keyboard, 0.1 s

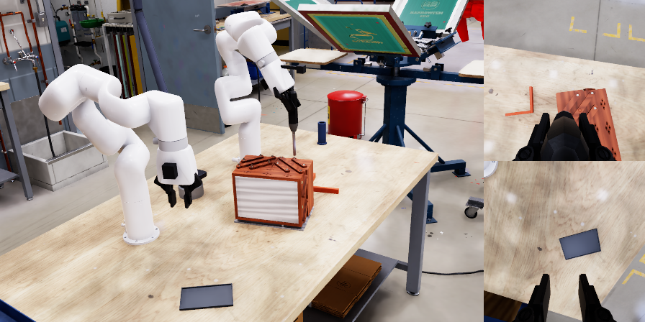R -209 617 1229, 0 100 0, 97 0 -23, 34. L 135 500 1660, 45 86 -24, -46 -1 -89, 34. Camera 907, -3 39 92, 100 7 0

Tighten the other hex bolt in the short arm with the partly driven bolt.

L> f1 x34
